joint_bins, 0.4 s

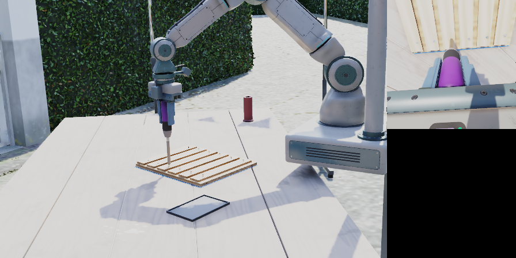R joints -24 39 18 89 -13 55 -31, 520 332 172, 0 0 -100, -97 24 0, 31. Torso joints 504. Base. Camera -453 1706 574, 52 -82 -25, -85 -53 -4

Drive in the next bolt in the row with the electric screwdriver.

128 130 128 128 127 126 128 3 128 128 128 128
